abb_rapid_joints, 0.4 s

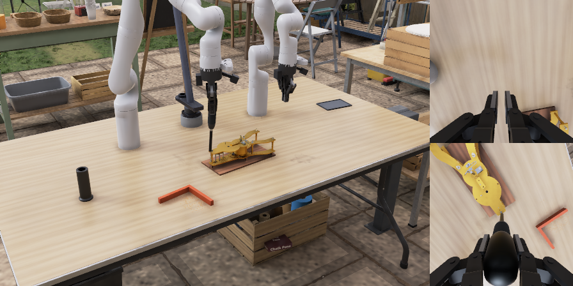R joints 42 16 19 99 -6 65 -142, 417 -140 255, 1 1 -100, 87 -50 0, 34. L joints 16 3 9 133 -1 44 -87, 300 295 171, 0 0 -100, 98 -17 0, 10. Camera 1775 -952 876, -77 47 -44, 52 85 -1
T_ROB_R: MoveAbsJ [42.0,15.6,18.5,99.0,-5.8,65.3,-141.6], vmax, fine, tool0;
T_ROB_R: g_MoveTo 33.6;
T_ROB_L: MoveAbsJ [16.2,3.2,8.7,132.8,-0.6,44.2,-87.0], vmax, fine, tool0;
T_ROB_L: g_MoveTo 10.0;

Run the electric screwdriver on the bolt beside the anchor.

T_ROB_R: MoveAbsJ [41.7,16.2,18.5,99.5,-6.0,65.2,-141.3], vmax, fine, tool0;
T_ROB_R: g_MoveTo 24.3;
